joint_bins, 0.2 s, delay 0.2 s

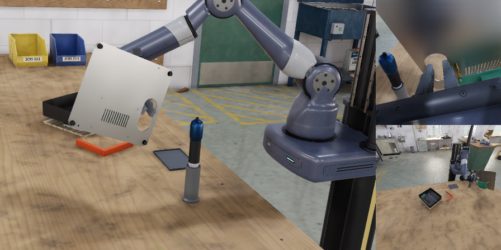R joints 19 61 60 62 100 30, 589 26 249, -8 95 -31, 90 20 38, 19. Torso joints 515. Base. Camera 1012 1217 664, -39 -86 -33, -92 39 8

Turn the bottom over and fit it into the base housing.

133 129 137 136 127 149 83 128 128 128 128
